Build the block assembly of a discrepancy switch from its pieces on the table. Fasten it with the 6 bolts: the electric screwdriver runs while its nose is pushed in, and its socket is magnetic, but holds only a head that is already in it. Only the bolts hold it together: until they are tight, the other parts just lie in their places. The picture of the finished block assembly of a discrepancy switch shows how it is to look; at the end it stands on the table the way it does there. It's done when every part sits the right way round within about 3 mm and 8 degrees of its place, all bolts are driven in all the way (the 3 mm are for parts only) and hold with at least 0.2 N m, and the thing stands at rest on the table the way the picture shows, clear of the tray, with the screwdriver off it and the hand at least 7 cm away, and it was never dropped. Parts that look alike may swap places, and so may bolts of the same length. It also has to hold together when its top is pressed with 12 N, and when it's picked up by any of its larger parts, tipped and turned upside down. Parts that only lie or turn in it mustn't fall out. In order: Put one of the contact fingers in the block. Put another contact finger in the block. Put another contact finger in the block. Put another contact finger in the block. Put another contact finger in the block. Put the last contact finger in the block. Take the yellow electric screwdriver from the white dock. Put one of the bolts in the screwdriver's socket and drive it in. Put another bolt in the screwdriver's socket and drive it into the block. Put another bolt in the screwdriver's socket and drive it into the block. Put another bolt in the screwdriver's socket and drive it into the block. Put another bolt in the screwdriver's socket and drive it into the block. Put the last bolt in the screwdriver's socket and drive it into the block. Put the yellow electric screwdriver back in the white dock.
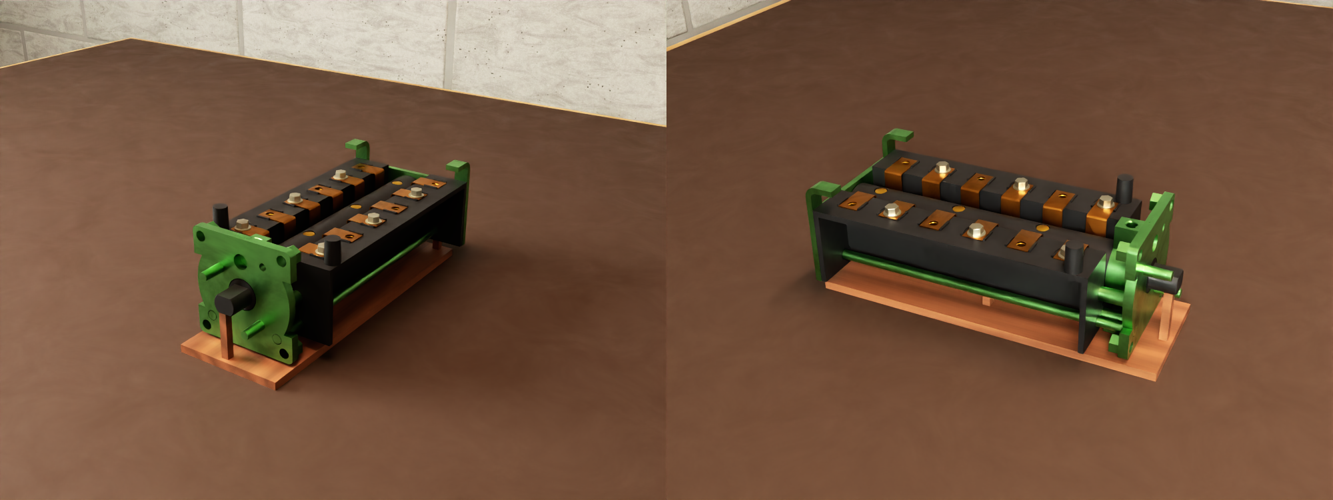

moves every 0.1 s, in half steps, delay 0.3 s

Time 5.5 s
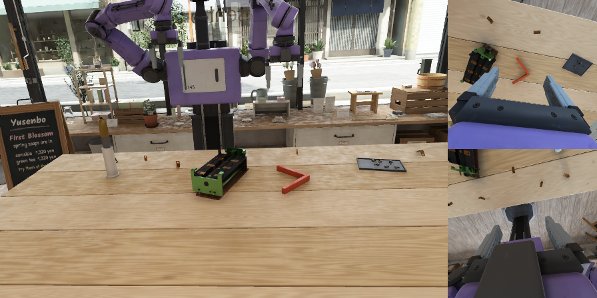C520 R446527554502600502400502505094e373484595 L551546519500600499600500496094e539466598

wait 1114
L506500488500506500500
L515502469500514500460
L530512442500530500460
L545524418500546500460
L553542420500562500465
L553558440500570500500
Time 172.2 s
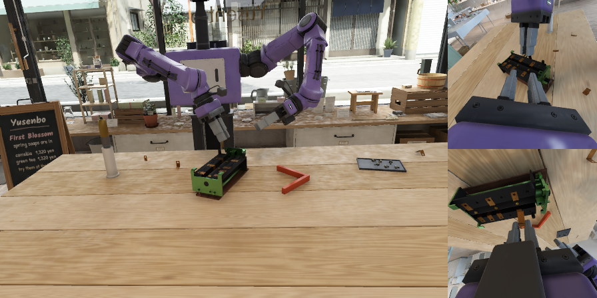C520 R497585497543588479544500590014e412509558 L525576503414541468485540591027e588500582

R503524480
R500516490
hold
hold
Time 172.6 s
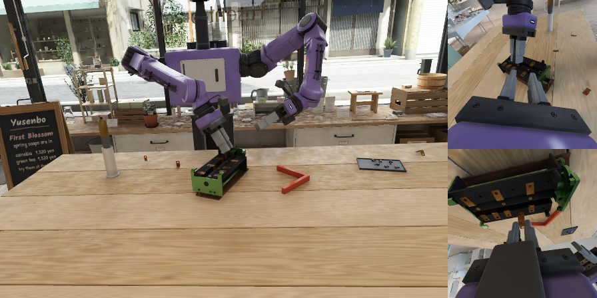C520 R498590488547585477543501590014e416519555 L525576503414541468485540591027e588500582

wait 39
R500498500499500498500
R503492500496500495500e494490502
R503488500494500492500
R503496500494500492500
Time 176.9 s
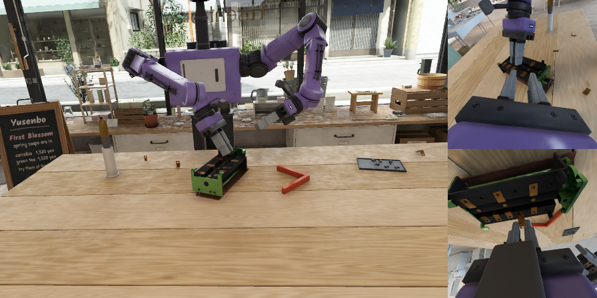C520 R499592487547585476544501590014e417521555 L525576503414540468485540591027e588500582

R501506502
R500508500498500497500
hold
hold
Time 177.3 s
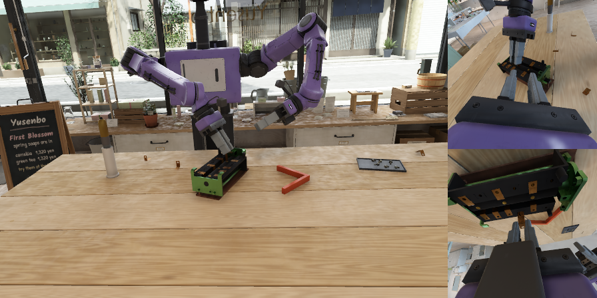C520 R499591488550583474544502590014e415520555 L525576503414540468485540591027e588500582

hold
hold
hold
hold
hold
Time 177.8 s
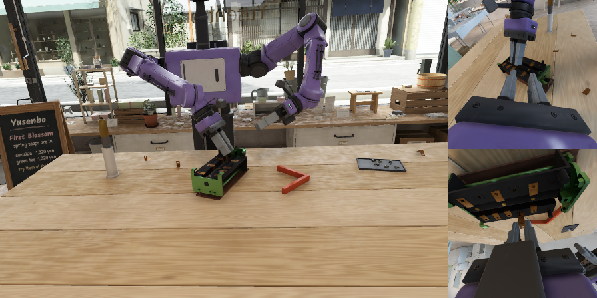C520 R499592487551582473544502590014e415520555 L525576503414540468485540591027e588500582

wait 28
R500500500
R500504500
R500508500501500502500
R500514500
R502514499
R502514499501500502500
R502512499
R500514500
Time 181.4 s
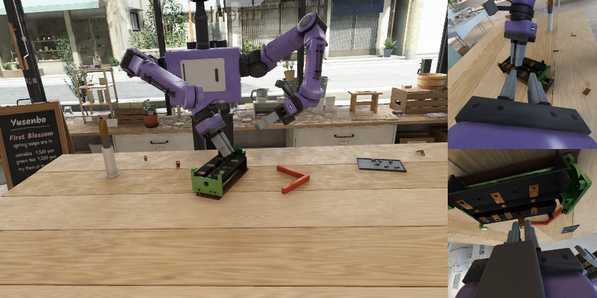C520 R499594487550582474544502590014e415521555 L525576503414540468485540591027e588500582

R501516502
R500514500501500502500
R502514499
R502512499
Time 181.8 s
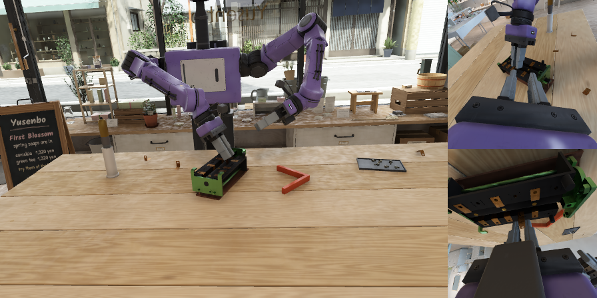C520 R499596487550583474544502590014e416523555 L525576503414540468485540591027e588500582

R502512499
R500510500
R500510500
R500508500
